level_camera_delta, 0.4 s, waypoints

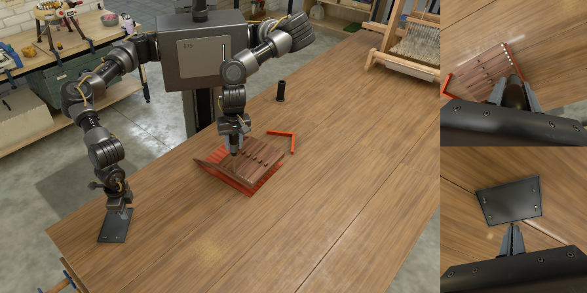R -360 945 717, 1 100 -1, 2 1 100, 2. L 28 793 900, 1 100 0, -98 1 -17, 35. Base. Camera 1008, -2 66 75, 100 3 0

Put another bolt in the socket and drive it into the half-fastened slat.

R552460539499449485498 L501504500500500500490 B500500500
